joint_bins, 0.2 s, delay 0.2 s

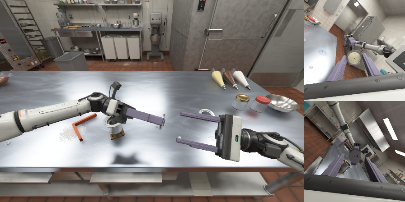R joints 19 67 -38 116 -13 42 -145, 399 -97 211, 18 98 10, 73 -20 66, 72. L joints 77 38 -92 85 -7 62 -52, 423 -28 212, -34 -94 -4, -63 19 75, 55. Torso joints 279. Base. Head 0 37. Camera 157 0 502, 79 0 -61, 0 -100 0

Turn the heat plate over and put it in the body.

169 142 115 134 72 143 198 144 152 128 117 122 97 138 135 105 129 128 128 128 128 128
